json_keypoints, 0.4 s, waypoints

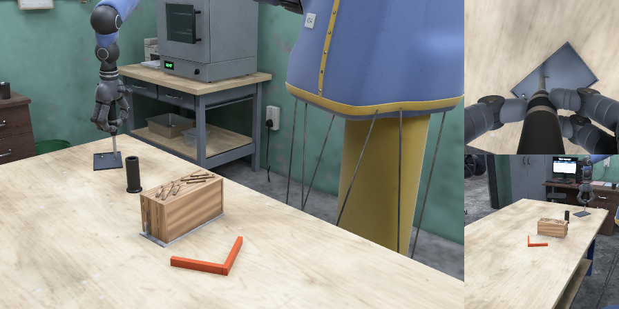R 708 -383 119, 1 -8 -100, 80 59 -4, 16, tips 0 -24 159, 15 16 159, -15 13 159. Base. Camera 939 1100 593, -39 -85 -37, -91 41 0
{"arm": {"points": [706.7, -373.5, 238.3, 693.8, -393.5, 119.4, 722.4, -372.3, 118.0], "thumb": [0.0, -23.7, 158.7], "index": [15.2, 16.0, 158.5], "middle": [-15.2, 12.9, 159.2]}, "base": [0.0, 0.0, 0.000]}

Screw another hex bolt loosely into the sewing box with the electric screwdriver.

{"arm": {"points": [704.5, -363.4, 237.6, 701.9, -379.8, 118.4, 714.0, -363.6, 117.6], "thumb": [0.0, -11.7, 153.0], "index": [15.2, 5.0, 152.1], "middle": [-15.2, 4.9, 155.7]}}
